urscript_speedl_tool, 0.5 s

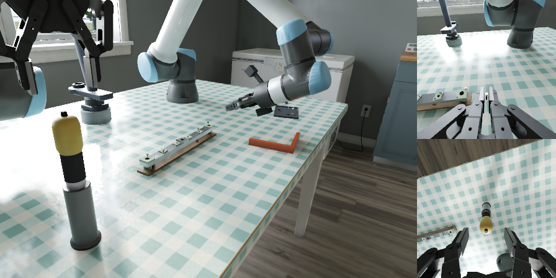R -176 66 345, 0 100 0, -75 0 -67, 63. L 86 250 865, -72 45 53, 60 4 80, 6. Camera 342, 1 39 92, 100 -3 0

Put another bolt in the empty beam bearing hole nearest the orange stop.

speedl(in_tool([0.000, 0.000, 0.000, 0.00, 0.00, 0.00]), a=5) # right
rq_move(68) # right
speedl(in_tool([-0.018, -0.125, 0.038, 0.12, 0.52, -0.17]), a=5) # left
rq_move(237) # left
